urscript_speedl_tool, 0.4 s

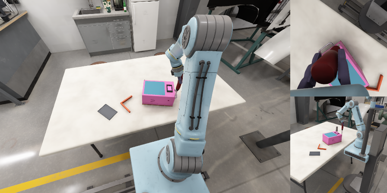R 236 492 525, 38 90 -22, -49 -1 -87, 34. Base. Camera 1567, 0 78 63, 100 0 0

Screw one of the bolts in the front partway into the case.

speedl(in_tool([-0.003, 0.000, 0.007, 0.00, 0.00, 0.00]), a=5)
rq_move(255)
set_base([0.000, 0.000, 0.000])
